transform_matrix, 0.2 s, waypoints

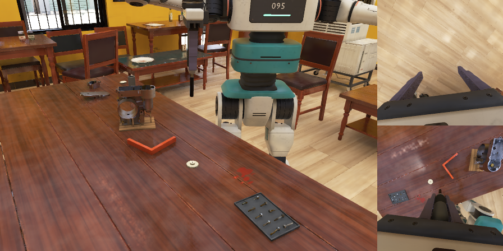R 409 -321 323, 0 0 -100, -100 -8 0, 30. L 544 451 89, 0 -1 -100, 97 -23 0, 115. Base. Camera 1306 -336 553, -90 0 -44, 0 100 1
right matrix: 0.083 -0.997 0.000 0.409 -0.997 -0.083 -0.001 -0.321 0.001 0.000 -1.000 0.323; gripper: 0.030
left matrix: 0.228 0.974 -0.003 0.544 0.974 -0.228 -0.005 0.451 -0.006 -0.001 -1.000 0.089; gripper: 0.115
base: 0.000 0.000 0.000

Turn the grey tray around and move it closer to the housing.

right matrix: 0.063 -0.998 0.000 0.402 -0.998 -0.063 -0.001 -0.329 0.001 0.001 -1.000 0.324; gripper: 0.000
left matrix: 0.245 0.969 -0.002 0.553 0.969 -0.245 -0.005 0.441 -0.006 -0.001 -1.000 0.089
base: 0.001 0.000 -0.114
